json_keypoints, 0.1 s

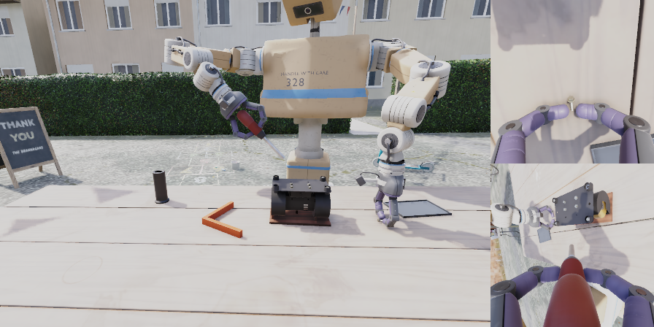R 390 -152 230, 2 70 -71, 0 -71 -70, 23, tips 0 -21 130, 0 19 130. L 458 216 -3, 0 0 -100, -99 -15 0, 8, tips 0 13 129, 0 -12 130. Base. Camera 1175 14 366, -93 -25 -28, -25 97 -2
{"right": {"points": [387.4, -236.3, 315.6, 389.8, -136.8, 245.2, 389.8, -167.5, 215.0], "thumb": [0.0, -20.6, 130.2], "index": [0.0, 19.0, 129.7]}, "left": {"points": [458.0, 215.9, 117.1, 444.6, 214.0, -3.0, 472.0, 218.3, -2.9], "thumb": [0.0, 12.7, 128.9], "index": [0.0, -11.5, 129.5]}, "base": [0.0, 0.0, 0.000]}

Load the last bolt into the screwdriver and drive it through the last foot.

{"right": {"points": [387.3, -236.4, 316.2, 389.7, -142.3, 240.5, 389.7, -162.4, 220.7], "thumb": [0.0, -6.8, 123.0], "index": [0.0, -3.9, 114.7]}, "left": {"points": [457.4, 216.6, 107.1, 443.3, 214.6, -12.9, 472.2, 219.1, -12.8], "thumb": [0.0, 13.0, 130.1], "index": [0.0, -12.1, 130.1]}}
